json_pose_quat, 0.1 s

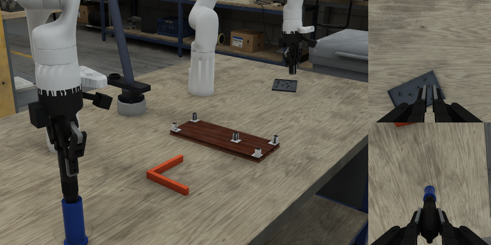R 439 -588 187, 0 1 -100, 98 -21 0, 28. L 316 587 93, 14 -4 -99, 0 -100 4, 9. Camera 1074 -1027 571, -58 72 -38, 77 63 1
{"right": {"position": [0.439, -0.588, 0.187], "rotation": [0.001, -0.778, -0.628, -0.003], "gripper": 0.028}, "left": {"position": [0.316, 0.587, 0.093], "rotation": [0.022, 0.997, 0.001, 0.069], "gripper": 0.009}}

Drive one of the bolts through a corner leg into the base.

{"right": {"position": [0.439, -0.588, 0.188], "rotation": [0.002, -0.778, -0.628, -0.003], "gripper": 0.000}, "left": {"position": [0.260, 0.612, 0.089], "rotation": [0.008, 1.000, 0.014, 0.017], "gripper": 0.010}}
